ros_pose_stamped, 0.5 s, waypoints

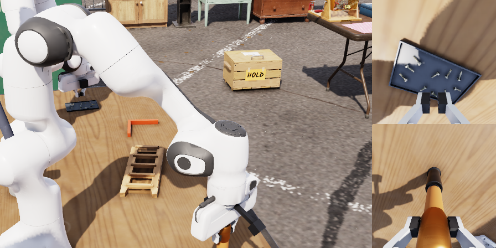R 481 -622 194, 0 0 -100, -86 -50 0, 34. L 252 674 60, 0 0 -100, 89 45 0, 10. Camera 111 -1511 940, 26 86 -43, 96 -28 2
right_pose: {position: {x: 0.4811, y: -0.6220, z: 0.1935}, orientation: {x: -0.867, y: 0.499, z: -0.001, w: 0.001}}
right_gripper: {position: 0.0345}
left_pose: {position: {x: 0.2519, y: 0.6736, z: 0.0603}, orientation: {x: -0.524, y: -0.851, z: -0.001, w: 0.001}}
left_gripper: {position: 0.0098}

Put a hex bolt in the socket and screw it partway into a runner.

right_pose: {position: {x: 0.4811, y: -0.6223, z: 0.1935}, orientation: {x: -0.868, y: 0.497, z: -0.002, w: 0.001}}
right_gripper: {position: 0.0000}
left_pose: {position: {x: 0.2513, y: 0.6686, z: 0.0544}, orientation: {x: -0.751, y: -0.660, z: -0.002, w: -0.001}}
left_gripper: {position: 0.0099}
